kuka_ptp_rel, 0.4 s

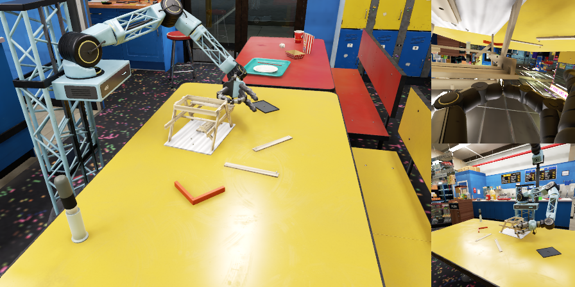R joints -57 75 -42 84 -26 78 39, 693 110 136, -1 -99 -16, 100 0 -7, 0, tips 0 -13 158, 30 110 168, 0 10 160, -30 110 168. Torso joints 508. Base. Camera 826 -1326 729, -12 86 -49, 99 14 -1

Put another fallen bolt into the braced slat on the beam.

PTP_REL {A1 0.11, A2 0.38, A3 0.14, A4 -0.18, A5 0.12, A6 -0.10, A7 0.18}
